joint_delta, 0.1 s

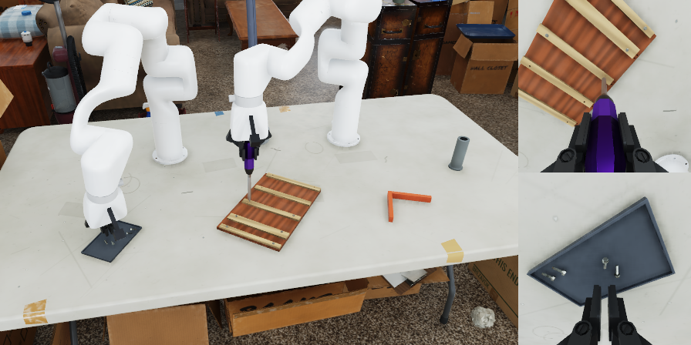R joints -6 22 -13 118 -8 53 -37, 487 -503 54, -26 -12 -96, 42 -91 0, 7. L joints 33 15 21 105 -7 60 57, 399 -94 197, 3 -1 -100, 0 -100 1, 27. Camera 1471 -266 861, -81 15 -56, 18 98 0

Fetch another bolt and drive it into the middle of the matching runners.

R500500500500500500500501 L500503499504499494501474
